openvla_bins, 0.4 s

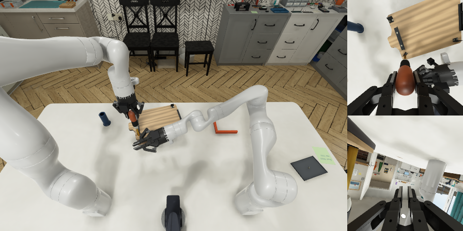R -169 144 757, -92 38 -1, 37 87 -33, 11. L -191 -4 723, 0 63 78, 100 4 -4, 34. Camera 1581, 0 -63 -77

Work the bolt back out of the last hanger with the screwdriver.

128 128 128 128 128 128 33 128 128 128 128 128 128 0
